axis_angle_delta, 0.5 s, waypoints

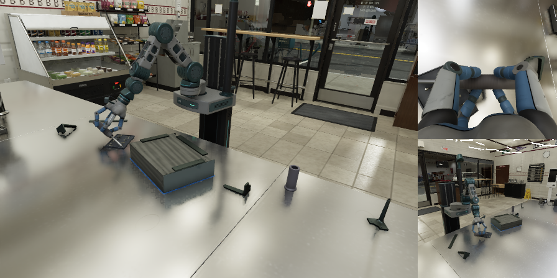R 674 -38 823, 59 -23 -77, -51 -85 -14, 42, tips 0 -31 155, 31 0 155, 0 30 155, -31 0 155. Base. Camera 1299 1162 1358, -70 -58 -41, -65 75 5

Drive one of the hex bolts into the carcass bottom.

position: -0.1 0.0 -0.2; rotation: 0.08 -0.92 0.37 11.4; gripper: 2.7; thumb: 0.0 1.9 -0.9; index: -3.3 -0.1 -1.8; middle: 0.3 -3.2 -1.8; ring: 3.1 -0.1 -1.7
base: 0.0 0.0 0.0
